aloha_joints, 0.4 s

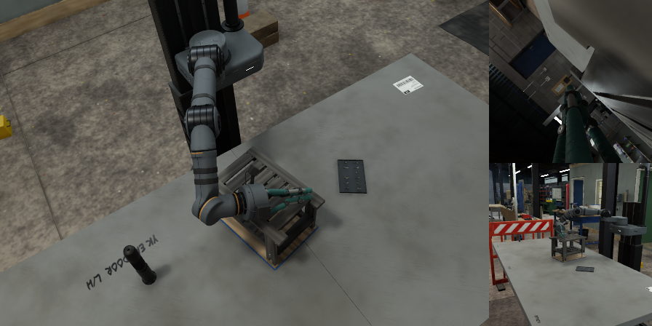R joints 28 2 78 52 33 111 -79, 697 -42 242, 26 93 -26, -7 -25 -97, 9. Torso joints 802. Base. Camera 1176 -459 1242, -54 26 -80, 53 84 -8
[0.492, 0.030, 1.368, 0.914, 0.581, 1.933, -1.373, 0.07, 0.802, 0.000, 0.000, 0.000]

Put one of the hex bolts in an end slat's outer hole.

[0.490, 0.032, 1.369, 0.918, 0.584, 1.926, -1.377, 0.06, 0.802, 0.000, 0.000, 0.000]
